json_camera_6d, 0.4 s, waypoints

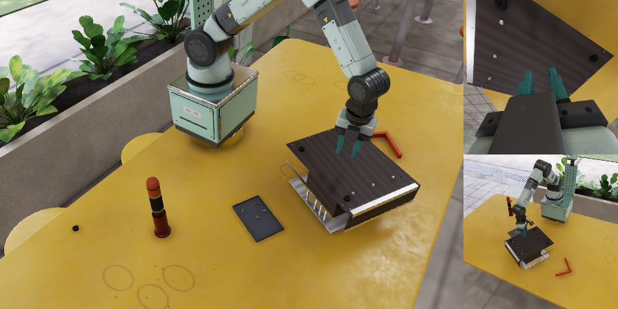R 325 -13 1040, 1 67 75, -90 -33 30, 31. Camera 911, 0 -73 -68
{"arm": {"position": [0.325, -0.013, 1.040], "rotation": [-0.445, 0.671, -0.593, -0.895, -0.327, 0.303], "gripper": 0.031}}

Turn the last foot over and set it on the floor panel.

{"arm": {"position": [0.214, 0.083, 0.959], "rotation": [-0.714, 0.587, -0.382, -0.695, -0.525, 0.492], "gripper": 0.031}}
